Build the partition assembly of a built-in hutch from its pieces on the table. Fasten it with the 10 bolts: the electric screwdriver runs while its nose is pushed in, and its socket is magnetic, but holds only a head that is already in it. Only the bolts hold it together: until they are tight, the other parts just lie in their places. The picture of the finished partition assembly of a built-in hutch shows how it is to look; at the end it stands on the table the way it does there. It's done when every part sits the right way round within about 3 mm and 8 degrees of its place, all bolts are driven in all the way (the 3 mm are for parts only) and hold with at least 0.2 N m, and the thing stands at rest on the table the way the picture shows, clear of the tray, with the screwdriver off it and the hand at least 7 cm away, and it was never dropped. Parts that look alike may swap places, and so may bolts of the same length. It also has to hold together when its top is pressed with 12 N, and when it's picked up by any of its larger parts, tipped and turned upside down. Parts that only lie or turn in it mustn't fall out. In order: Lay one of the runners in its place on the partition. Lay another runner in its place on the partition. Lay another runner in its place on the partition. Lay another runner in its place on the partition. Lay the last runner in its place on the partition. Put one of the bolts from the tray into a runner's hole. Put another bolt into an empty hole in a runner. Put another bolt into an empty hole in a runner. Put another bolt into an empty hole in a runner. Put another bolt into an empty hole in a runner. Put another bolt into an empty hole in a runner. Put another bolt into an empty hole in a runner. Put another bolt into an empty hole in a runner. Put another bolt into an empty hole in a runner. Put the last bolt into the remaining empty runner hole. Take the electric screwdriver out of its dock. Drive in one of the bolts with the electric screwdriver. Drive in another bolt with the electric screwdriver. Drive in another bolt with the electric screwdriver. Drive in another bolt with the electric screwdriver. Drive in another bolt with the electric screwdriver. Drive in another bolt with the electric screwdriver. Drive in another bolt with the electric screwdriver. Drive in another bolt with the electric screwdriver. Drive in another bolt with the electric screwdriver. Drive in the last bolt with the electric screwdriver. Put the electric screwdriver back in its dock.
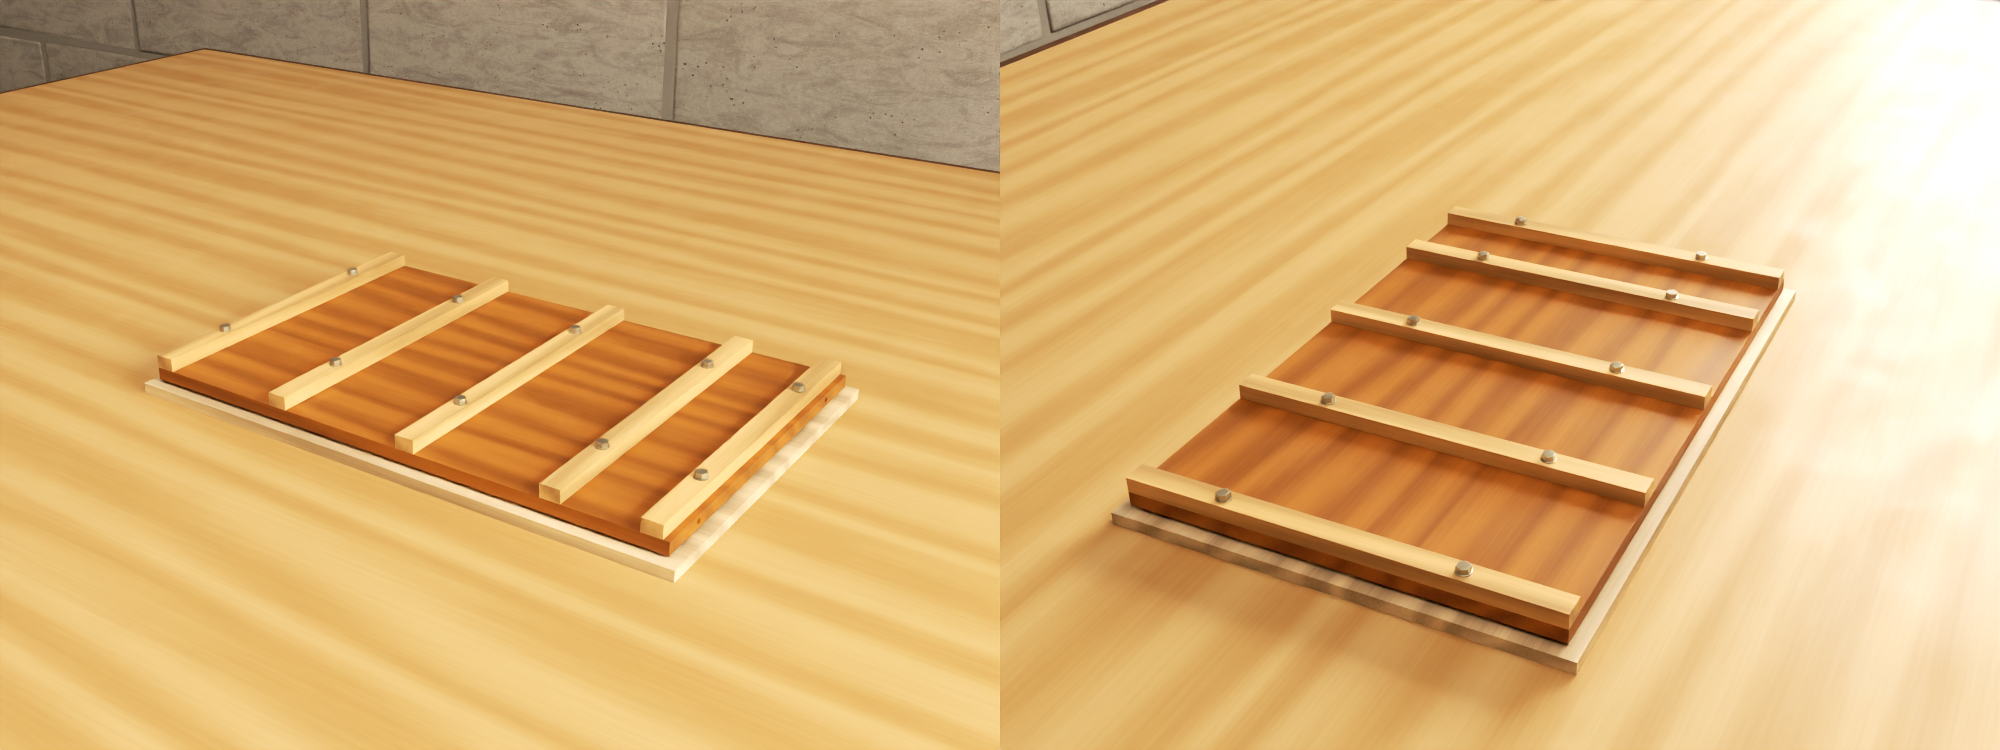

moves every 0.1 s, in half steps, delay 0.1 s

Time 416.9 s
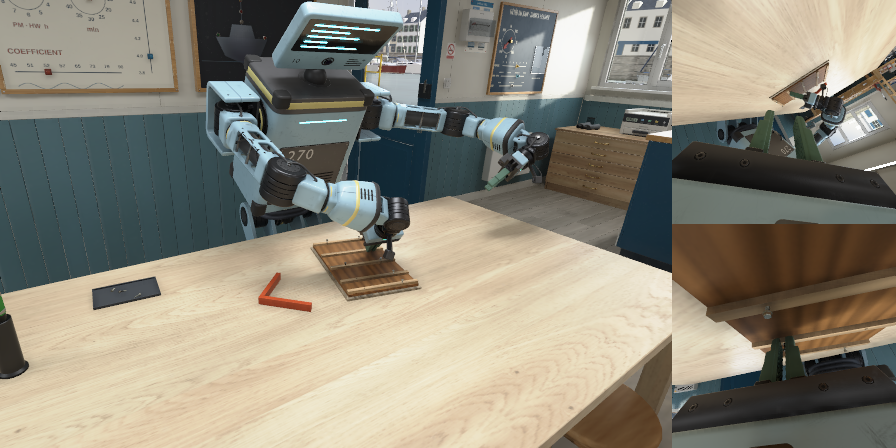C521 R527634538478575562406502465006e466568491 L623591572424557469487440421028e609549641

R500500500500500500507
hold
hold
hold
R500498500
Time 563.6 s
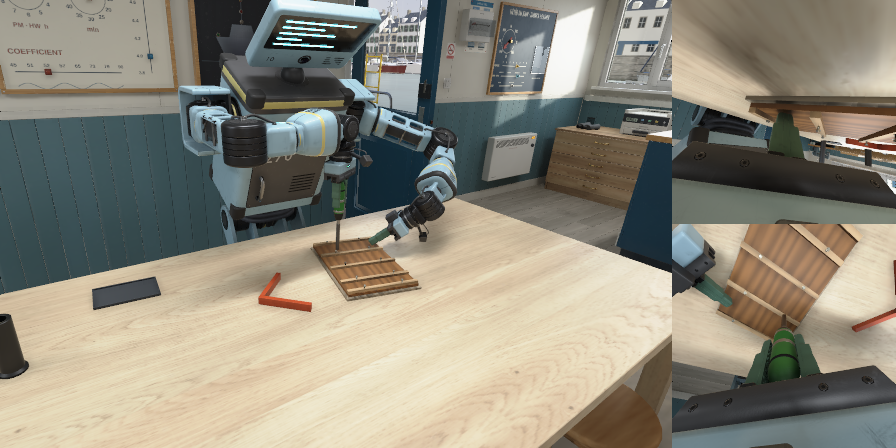C521 R502596530500600499456499410030e448542475 L528634552424564515481501402000e590566611

hold
hold
hold
hold
hold
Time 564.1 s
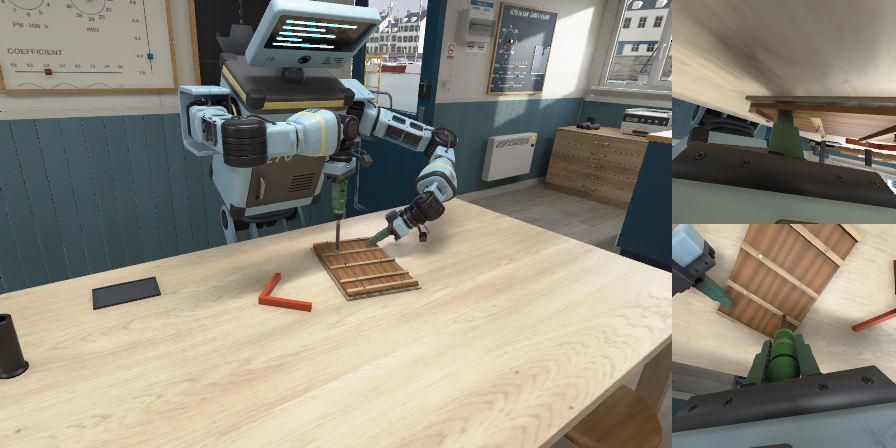C521 R502596530500600499456499410030e448542475 L528634552424564515481501402000e590566611

hold
hold
hold
hold
hold
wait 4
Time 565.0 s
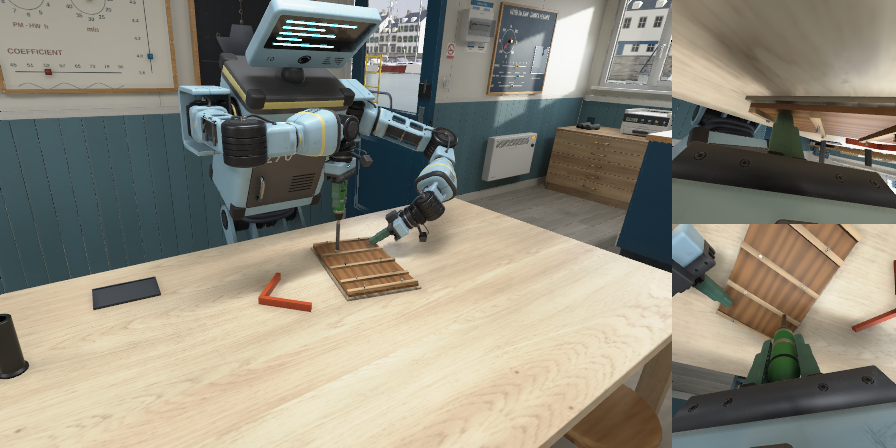C521 R502596530500600499456499410030e448542475 L528634552424564515481501402000e590566611

hold
hold
hold
hold
hold
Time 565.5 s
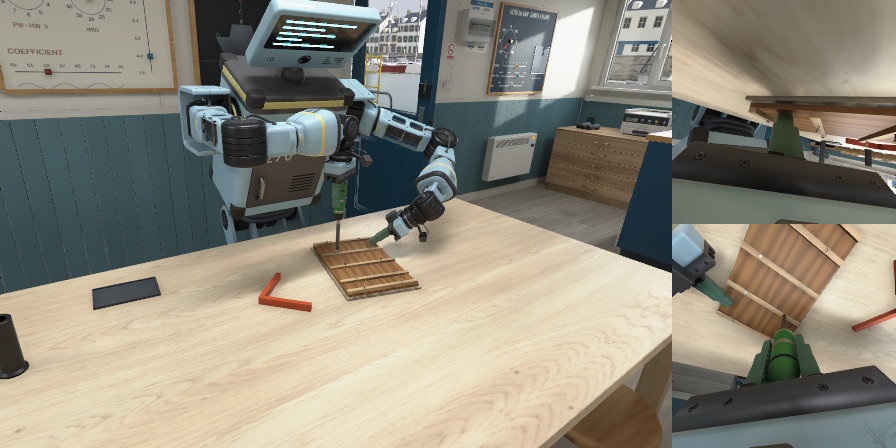C521 R502596530500600499456499410030e448542475 L528634552424564515481501402000e590566611

hold
hold
hold
hold
R500500500
